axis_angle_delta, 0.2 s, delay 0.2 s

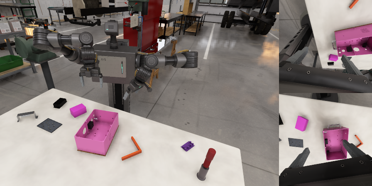R 379 -77 335, 1 0 -100, -1 100 0, 110. L 355 174 269, -21 -40 -89, 83 -55 5, 110. Base. Camera 1243 279 838, -85 -4 -53, -8 100 4

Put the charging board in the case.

right position: 0.0 0.0 0.0
left position: -0.1 1.1 0.3; rotation: 0.65 -0.50 -0.58 16.9
base: 0.0 0.0 0.0
